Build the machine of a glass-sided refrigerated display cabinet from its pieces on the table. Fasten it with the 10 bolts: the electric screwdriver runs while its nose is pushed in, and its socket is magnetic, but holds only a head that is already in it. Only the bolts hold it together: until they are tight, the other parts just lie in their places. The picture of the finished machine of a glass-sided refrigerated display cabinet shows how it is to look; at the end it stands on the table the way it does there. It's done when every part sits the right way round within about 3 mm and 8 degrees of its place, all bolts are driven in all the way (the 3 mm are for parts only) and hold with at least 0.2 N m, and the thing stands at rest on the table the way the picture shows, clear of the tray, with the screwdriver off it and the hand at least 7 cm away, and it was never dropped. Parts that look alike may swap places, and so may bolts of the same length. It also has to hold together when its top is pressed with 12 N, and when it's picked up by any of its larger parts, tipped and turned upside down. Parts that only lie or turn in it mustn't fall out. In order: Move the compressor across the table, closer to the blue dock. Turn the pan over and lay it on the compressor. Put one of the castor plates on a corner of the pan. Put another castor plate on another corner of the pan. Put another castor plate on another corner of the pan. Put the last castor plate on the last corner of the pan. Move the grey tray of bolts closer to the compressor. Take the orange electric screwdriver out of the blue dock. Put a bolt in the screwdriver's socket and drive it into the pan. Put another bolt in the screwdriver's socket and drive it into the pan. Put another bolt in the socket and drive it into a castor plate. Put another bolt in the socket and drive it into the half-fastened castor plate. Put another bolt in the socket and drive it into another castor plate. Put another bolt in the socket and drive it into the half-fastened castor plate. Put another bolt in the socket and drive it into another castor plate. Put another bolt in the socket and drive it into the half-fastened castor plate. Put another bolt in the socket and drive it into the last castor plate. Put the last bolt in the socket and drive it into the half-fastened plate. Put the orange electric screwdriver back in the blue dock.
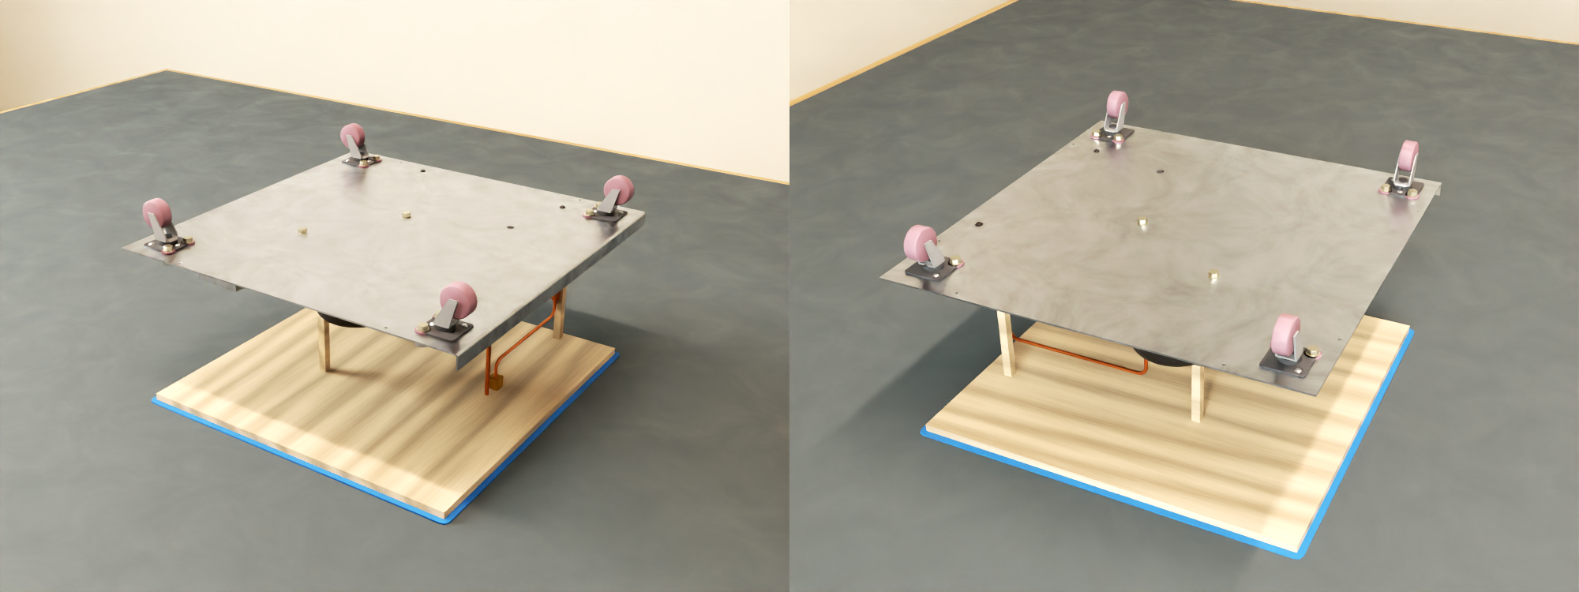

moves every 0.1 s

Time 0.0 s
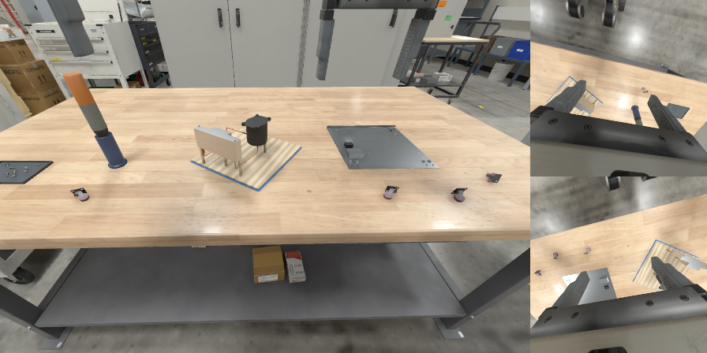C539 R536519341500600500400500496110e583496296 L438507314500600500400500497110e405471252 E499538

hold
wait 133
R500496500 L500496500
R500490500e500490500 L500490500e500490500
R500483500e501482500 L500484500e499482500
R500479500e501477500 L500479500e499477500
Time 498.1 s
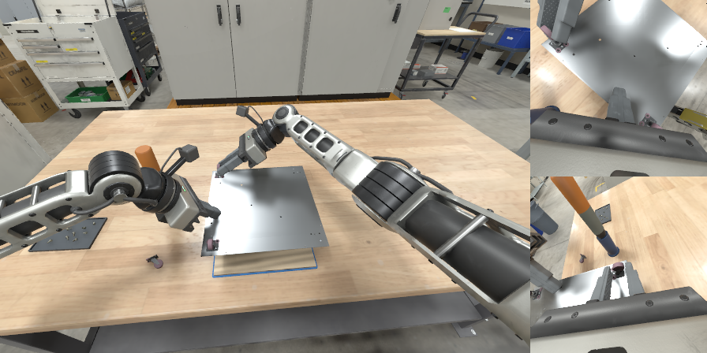C543 R469595359419556484492516598024e547561304 L473598324548581533557500418000e388561265 E495543

hold
R500499501500500500507
hold
R500500500500500500509
R502499501
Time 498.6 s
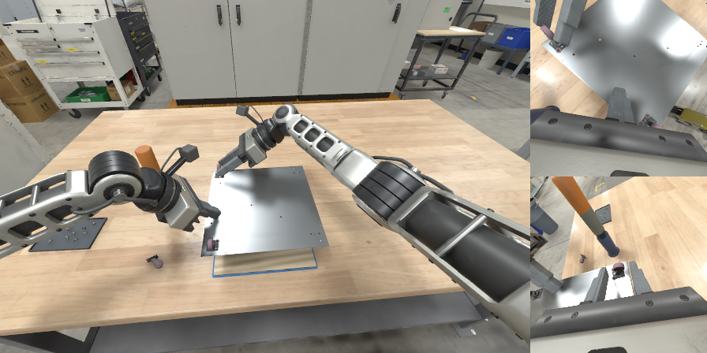C543 R470595359419557484492515598038e547561304 L473598324548581533557500418000e388561265 E495543

R506496502500500500515
R510489503
R512484503500500500508
R510484502
R507488501
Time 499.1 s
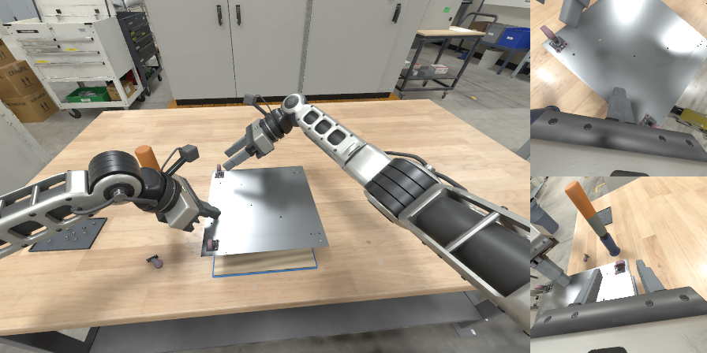C543 R475588360419557484492515598061e551560304 L473598324548581533557500418000e387561265 E495543

R505493502
R502497501
hold
hold
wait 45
E497500
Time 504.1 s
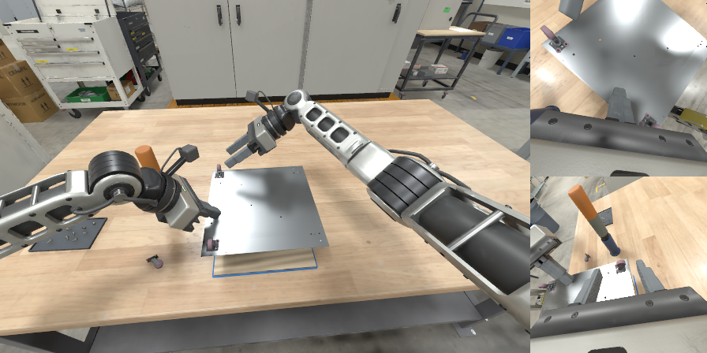C543 R476587360419557484492515598061e552560305 L473598324548581533557500418000e388561265 E495543

E478500
E448500
E418500
E401500
E404500
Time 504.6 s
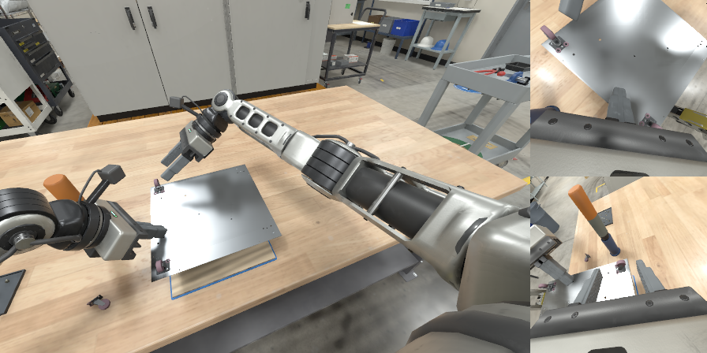C542 R439585350427557462464515592061e528557319 L447595314536581546578500438000e381559233 E475543

E428500
hold
hold
hold
hold
hold
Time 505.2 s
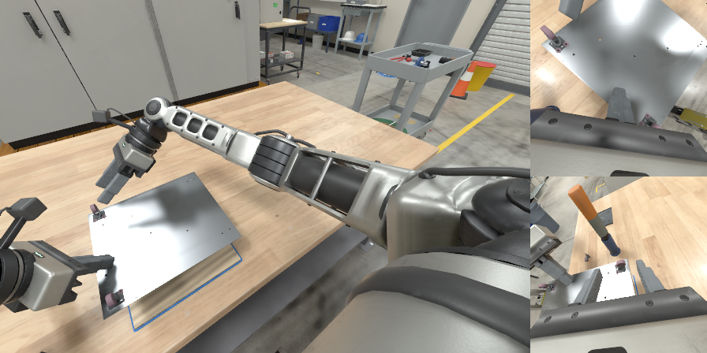C542 R411589331439557445442515580061e506561323 L428599298523581553591500459000e385563204 E464543

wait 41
R502500501501499499500
R507500502503498499500
R515500504505497498500
R523502505508496497500
R530501506511495496496
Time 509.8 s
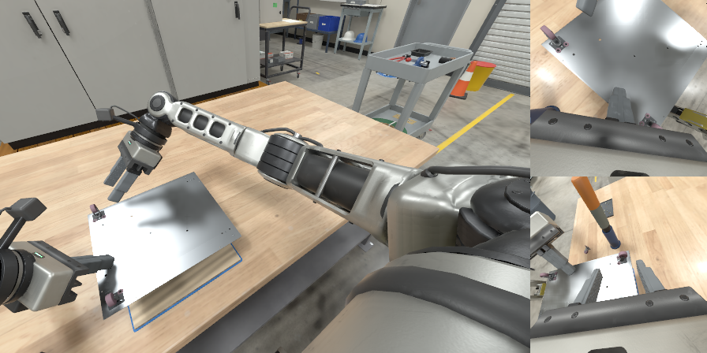C542 R416588332442561446439512579061e511562325 L428599298523581553591500459000e385563203 E464543

R536501508513493495500
R540501509514492495500
R542502509515492494500e533495513
R543502509515492494496
R542502510515491494500
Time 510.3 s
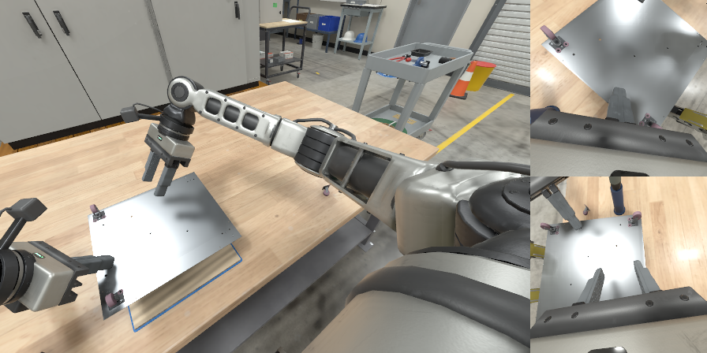C542 R439589336456581460429496570053e528561332 L428600298523581553591500459000e385563203 E464543

R542503510515491494500
R541504510515492494500
R542505510515492494496
R542505510515492494500
R542505510515492494500
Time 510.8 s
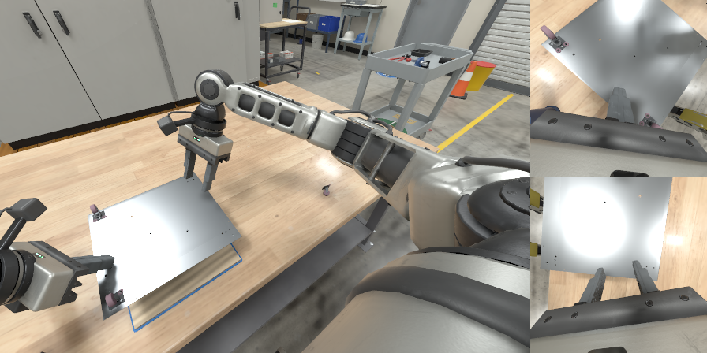C542 R463591342471594481418486556049e546559335 L428600298523581553591500459000e385563203 E464543

R541506511515492494500
R541506511515492494496
R541506511515492494500e535489496
R542507511515491494500
R541507511515492494500
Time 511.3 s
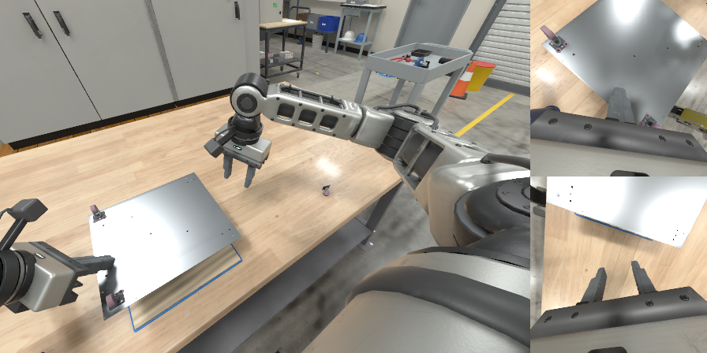C542 R486595347482598506409481537045e565554333 L428600298523581553591500459000e385563203 E464543

R541508510515492494496
R541508510516492494500
R540508511516492494500
R540509511515492494500
R540509511515492495497
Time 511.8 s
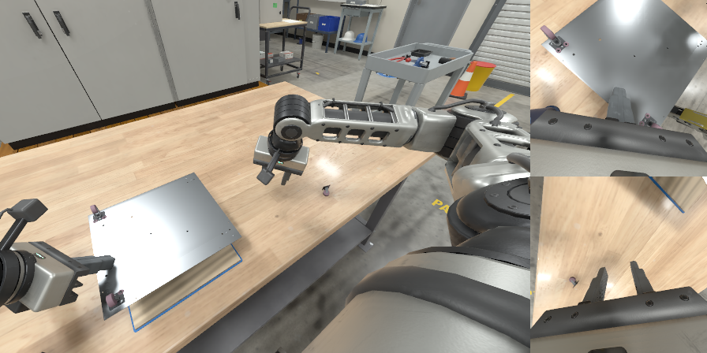C542 R506599352489595530403483519041e585548325 L428600298523581553591500459000e385563203 E464543

R540509511515492495507
R541510511515492494500
R541510511515492494500
R540511510515492495500
R540511510516493495500
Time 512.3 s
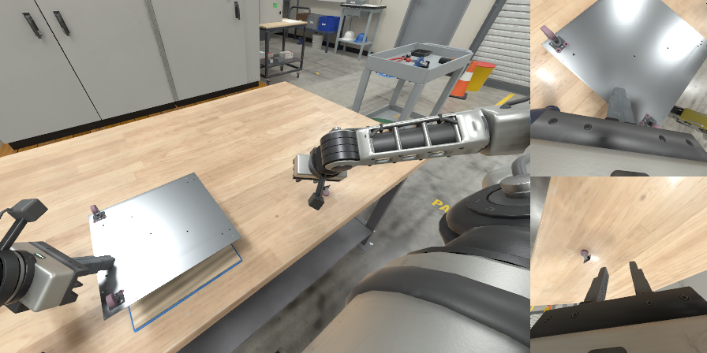C542 R531605359492582557400492498038e601535312 L428600298523581553591500459000e385563203 E464543

R539511510516493494500
R537511510515493494500e510483484
R532514509512494496500 Le500503501
R523517507509495497500
R513518505506497498493 L500504500
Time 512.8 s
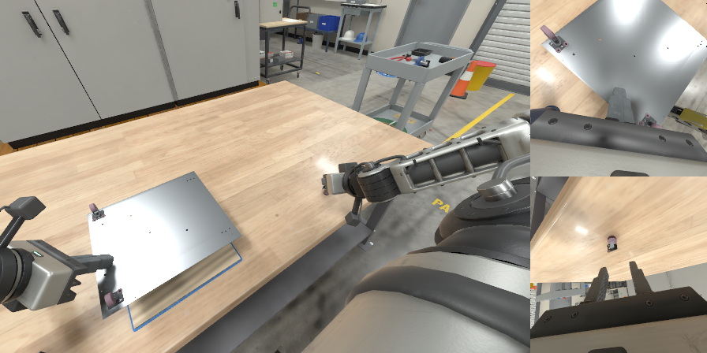C542 R549611363490566575401502485038e605526306 L428599298523581553591500459000e385562203 E464543

R505518503
R501511503501499499500 L500505500
hold
R499501500500500500500
hold
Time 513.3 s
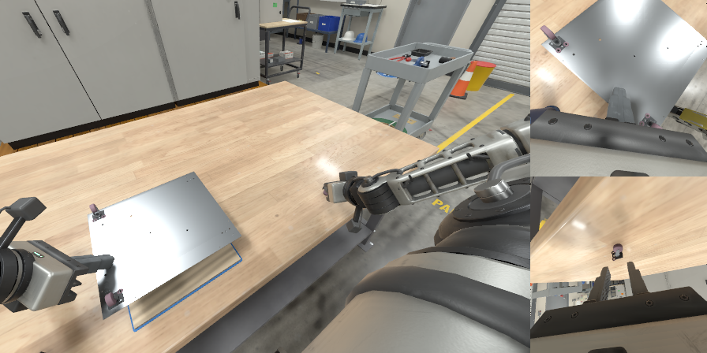C542 R551616364490564576401504483031e604530307 L428599298523581553591500459000e385563203 E464543

hold
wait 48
R500504501
R499510503
R498514504
R498515504
